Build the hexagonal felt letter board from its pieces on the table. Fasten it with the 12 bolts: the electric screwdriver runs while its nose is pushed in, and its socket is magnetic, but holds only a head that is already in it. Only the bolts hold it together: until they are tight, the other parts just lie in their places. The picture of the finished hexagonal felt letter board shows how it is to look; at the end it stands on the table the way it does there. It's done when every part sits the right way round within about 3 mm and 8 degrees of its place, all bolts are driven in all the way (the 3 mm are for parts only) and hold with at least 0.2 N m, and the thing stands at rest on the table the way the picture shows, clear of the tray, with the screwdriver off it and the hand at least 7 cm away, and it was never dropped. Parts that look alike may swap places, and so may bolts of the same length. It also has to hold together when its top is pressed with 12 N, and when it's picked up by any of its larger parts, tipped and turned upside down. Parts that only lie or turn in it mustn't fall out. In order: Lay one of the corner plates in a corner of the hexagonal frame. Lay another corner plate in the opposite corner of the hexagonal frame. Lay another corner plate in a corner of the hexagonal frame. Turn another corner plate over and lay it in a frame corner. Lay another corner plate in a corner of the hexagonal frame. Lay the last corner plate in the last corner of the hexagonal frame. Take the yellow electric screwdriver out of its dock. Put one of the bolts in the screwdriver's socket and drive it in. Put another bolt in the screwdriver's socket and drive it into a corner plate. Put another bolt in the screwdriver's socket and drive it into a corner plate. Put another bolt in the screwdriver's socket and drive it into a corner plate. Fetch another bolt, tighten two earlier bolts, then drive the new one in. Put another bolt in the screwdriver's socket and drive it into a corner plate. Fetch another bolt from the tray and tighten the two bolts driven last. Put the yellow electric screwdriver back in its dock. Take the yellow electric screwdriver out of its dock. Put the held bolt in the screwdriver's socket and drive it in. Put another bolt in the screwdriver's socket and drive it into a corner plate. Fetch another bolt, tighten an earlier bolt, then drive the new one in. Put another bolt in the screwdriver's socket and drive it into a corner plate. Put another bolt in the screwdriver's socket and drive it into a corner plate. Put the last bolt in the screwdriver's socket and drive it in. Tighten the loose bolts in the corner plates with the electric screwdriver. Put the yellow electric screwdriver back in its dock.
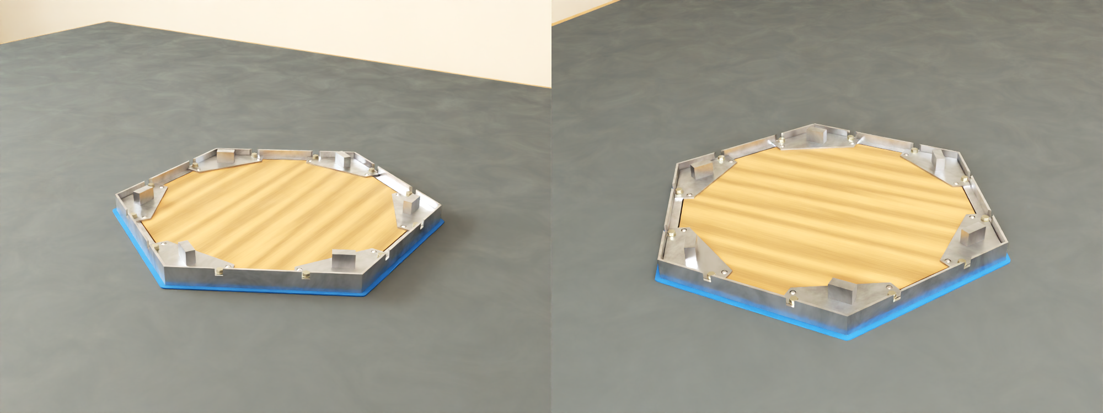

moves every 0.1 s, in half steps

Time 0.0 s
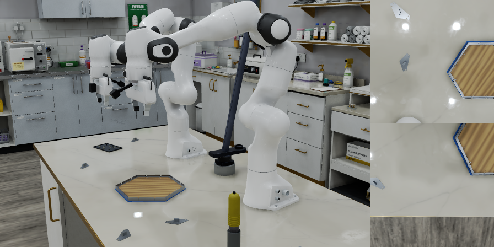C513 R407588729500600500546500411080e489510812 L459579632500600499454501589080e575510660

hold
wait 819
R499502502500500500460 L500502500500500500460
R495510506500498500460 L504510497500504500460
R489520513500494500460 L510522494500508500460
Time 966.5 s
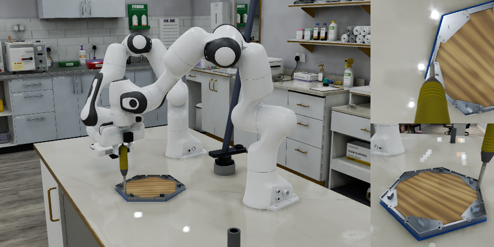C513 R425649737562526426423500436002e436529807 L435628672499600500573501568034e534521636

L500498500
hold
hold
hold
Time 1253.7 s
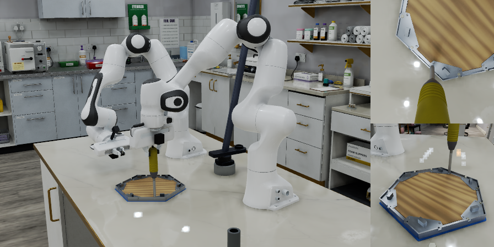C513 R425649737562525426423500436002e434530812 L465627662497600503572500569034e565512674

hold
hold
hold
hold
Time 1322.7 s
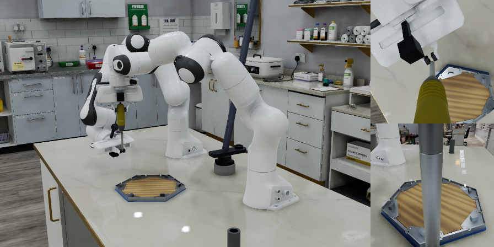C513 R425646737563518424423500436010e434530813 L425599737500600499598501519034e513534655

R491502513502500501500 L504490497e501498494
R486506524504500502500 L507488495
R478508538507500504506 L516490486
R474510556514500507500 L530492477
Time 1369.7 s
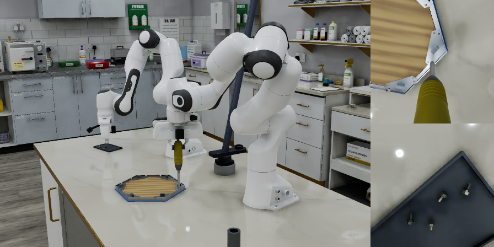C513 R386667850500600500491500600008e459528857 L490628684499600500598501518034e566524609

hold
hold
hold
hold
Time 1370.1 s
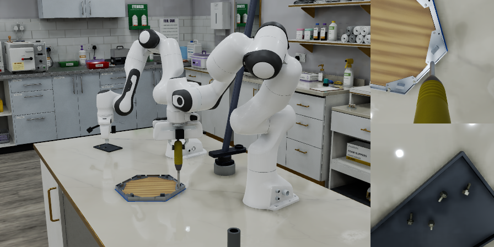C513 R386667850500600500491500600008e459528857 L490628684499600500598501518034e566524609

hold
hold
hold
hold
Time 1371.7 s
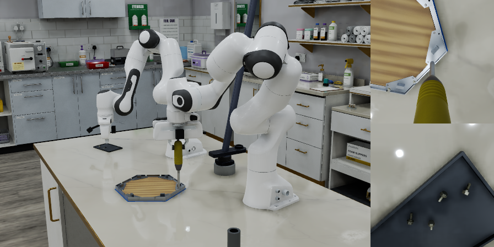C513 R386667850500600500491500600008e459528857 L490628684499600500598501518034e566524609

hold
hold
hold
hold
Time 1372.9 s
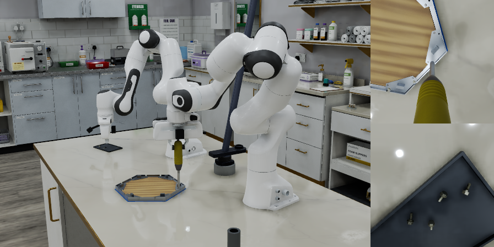C513 R386667850500600500491500600008e459528857 L490628684499600500598501518034e566524609

hold
hold
hold
hold
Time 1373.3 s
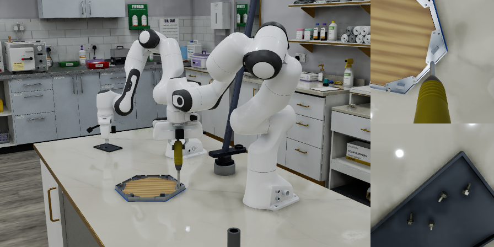C513 R386667850500600500491500600008e459528857 L490628684499600500598501518034e566524609

hold
hold
hold
hold
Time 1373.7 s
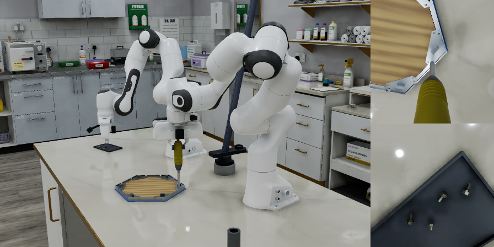C513 R386667850500600500491500600008e459528857 L490628684499600500598501518034e566524609

hold
hold
hold
hold
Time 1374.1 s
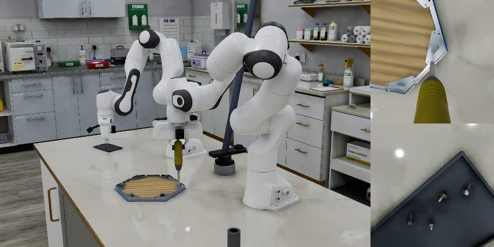C513 R386667850500600500491500600008e459528857 L490628684499600500598501518034e566524609

hold
R500502500 L500498500
R500506500 L500494500
R500512500500498500500 L499488502
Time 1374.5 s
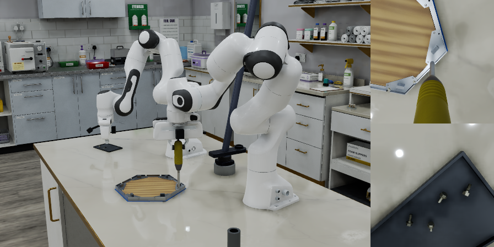C513 R386667850500600501491499600008e458529857 L490628684499600500598501518034e566524609

R501520498500496500500 L499478502
R501522498500496500500 L499472502
R502520501 L499470502
R500516500500498500500 L500476504
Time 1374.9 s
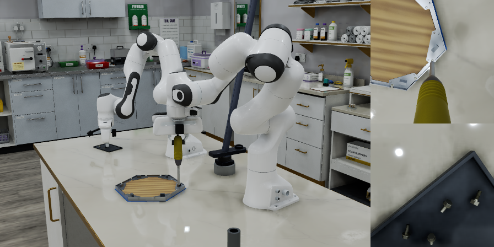C513 R387671850500600501489500599008e456531860 L490623684499600500598501518034e568526606

R500512500 L499482502
R500508500 L500490500
R500506500
hold
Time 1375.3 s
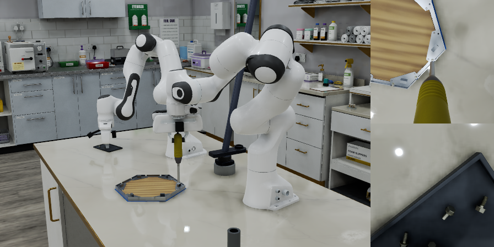C513 R386674850500600500488500599008e454533861 L490621684499600500598501518034e569526605

R500502500
hold
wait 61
R500500500500500500492
hold
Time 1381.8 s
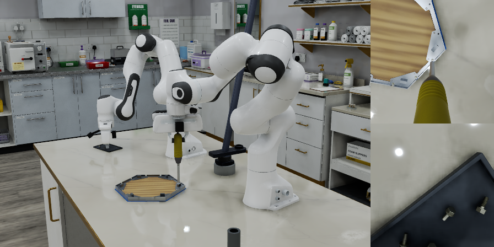C513 R386674850500600500488500599008e454533861 L490621684499600500598501518034e568526605

hold
hold
hold
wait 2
R500498500
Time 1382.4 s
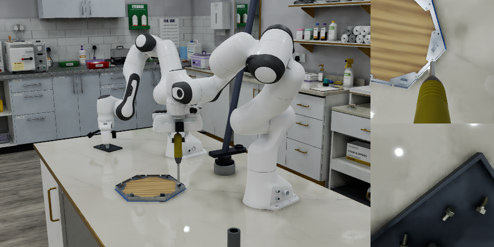C513 R386674850500600500488500599002e454533861 L490621684499600500598501518034e568526605

R500494500
R500490500
R501486498
R501488498
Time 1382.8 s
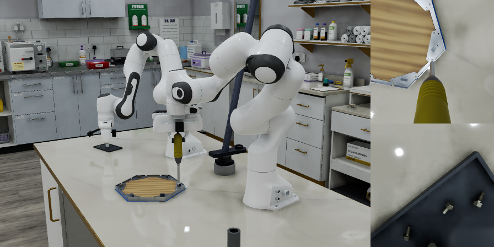C513 R387671850500600501488500599002e455532860 L490621684499600500598501518034e568526605

R500490500
R499492502
hold
R500500500
hold
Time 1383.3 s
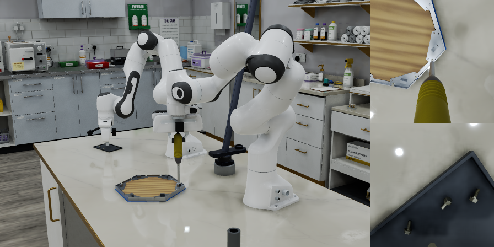C513 R387670850500600500488500599002e456531859 L490621684499600500598501518034e568526605

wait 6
R500498500
R500494500
R503488495498508499500
R505482485496520496500
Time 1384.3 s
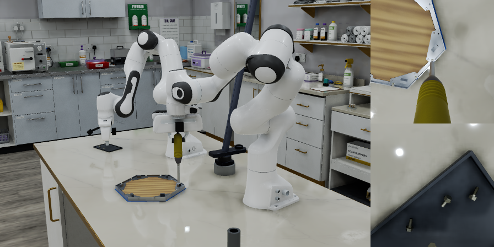C513 R387669849501600500491500600002e457530858 L490621684499600500598501518034e568526605

R511478470493536492500
R516478454488552487500
R522482439488566480500
R525488428488574476500e504490484
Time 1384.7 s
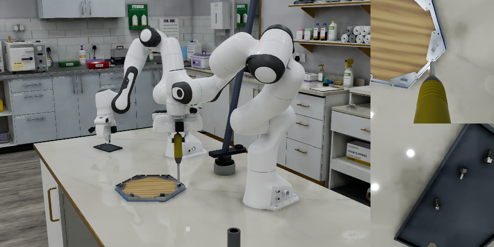C513 R390665840508599491530506595002e459526854 L490621684500600500598501518034e568526605

R527490420489578472500
R527490420491578469500
R525488419493576465500
R527490420496576462500
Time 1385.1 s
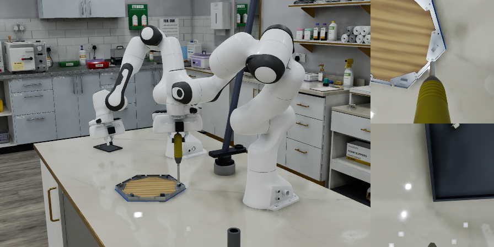C513 R396662823520595476579498561002e458523849 L490621684500600500598501518034e568526605

R527490420500574460500
R527488420501574458500
R525488419503572454500
R525488419505570451500
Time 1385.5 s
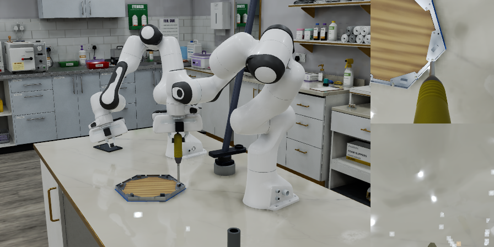C513 R402660805532587462595469508002e455522844 L490621684499600500598501518034e568526605

R526488417506566447500
R525488419509564446500
R525488419513562444500
R524486420514560442500
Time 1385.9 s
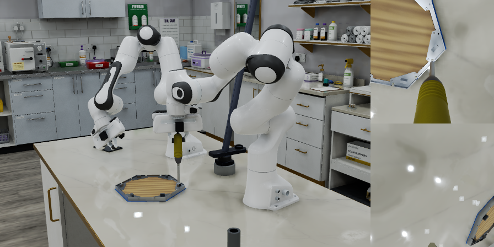C513 R408657787543575450566436461002e451523840 L490621684499600500598501518034e568526605

R524486420514558440500e473514495
R524488420518554437500
R524490420519550436500
R524488420520548434500
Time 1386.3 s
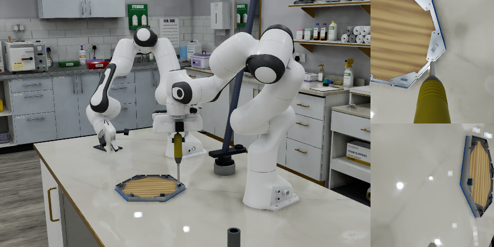C513 R413654769552560439508426433002e445526837 L490621684499600500598501518034e568526605

R526488421522546433500
R526488421524542429500
R528488422525538428500e462528492
R528488422525534428500
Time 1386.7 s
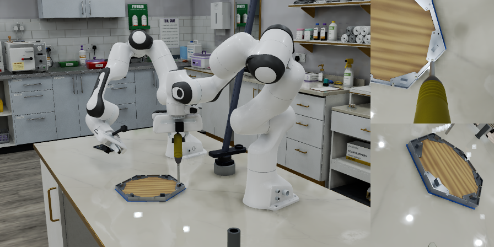C513 R418652754557545432456447428002e437530834 L490621684499600500598501518034e568526605

R527490428524528434500
R522492439521522441500
R518492455516516454500
R513494471511510470500
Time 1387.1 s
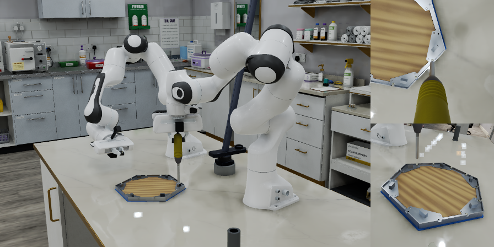C513 R424650739562528426425493435002e430535830 L490621684499600500598501518034e568526605

R505498485505504485500
R501500494
hold
hold
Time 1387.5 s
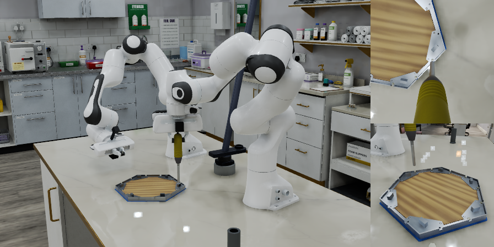C513 R425649736562526426423500436002e429537830 L490621684499600500598501518034e569526605

hold
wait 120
L496498503
R500496500498502499500 L491494509500498500500
R500492500497502496500 L481490515500496500500
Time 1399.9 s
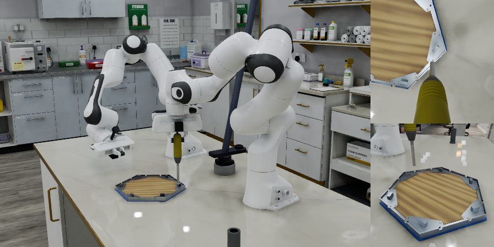C513 R425649736562525425423500436002e429536830 L489621685500600500598500519034e567526606

R500488500496500496500 L469484527500494500500e470478534
R501488498493498496500 L453476539500492500500
R501490498493500496500 L440470548499488502500
R502492501496500496500 L433468554499486502500
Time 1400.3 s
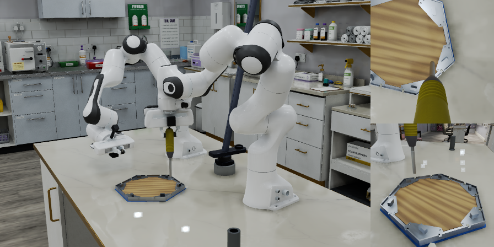C513 R425647736562520425423499436002e429537831 L479616693500600499597500526034e559521615

L428468558500488500500
R500498500 L427468557502488501500e459474587
L427470557501486503500
L432472555501488503500
